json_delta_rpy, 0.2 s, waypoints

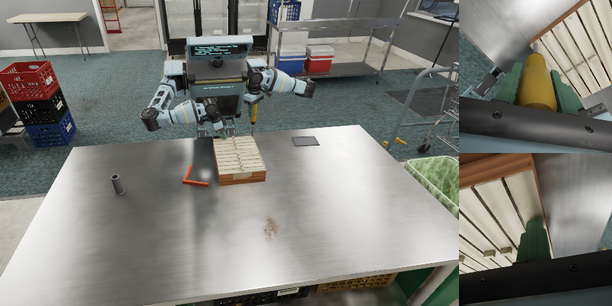R 369 6 852, 1 34 -94, -100 0 -1, 0. L 366 167 989, 1 1 -100, 65 -76 0, 37. Base. Camera 1625 -145 1681, -79 11 -60, 14 99 0

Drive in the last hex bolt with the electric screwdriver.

{"right": {"position": {"x": 0.7, "y": 0.6, "z": -3.1}, "rotation": {"roll": -0.7, "pitch": 0.4, "yaw": 0.6}}, "left": {"position": {"x": 0.9, "y": -0.3, "z": -6.7}, "rotation": {"roll": 0.0, "pitch": 0.2, "yaw": -0.1}, "grip": 0.25}, "base": {"forward": -0.2, "left": 0.1, "turn_left": 0.0}}
